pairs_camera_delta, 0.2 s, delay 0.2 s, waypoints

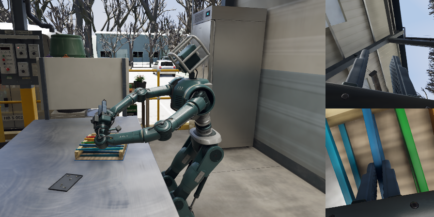R -408 230 1492, -38 89 23, 3 -24 97, 10. L -320 -16 1252, -12 -84 53, -57 49 65, 34. Base. Camera 1387, 1 -97 -22

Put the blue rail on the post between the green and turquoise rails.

R: position x=+0 y=+0 z=-1 rotation rx=+0.0 ry=+0.2 rz=+0.4 grip=+14 | L: position x=+0 y=+0 z=+0 rotation rx=+0.0 ry=+0.0 rz=+0.0 | base forward=+0 left=+0 turn_left=+0.0
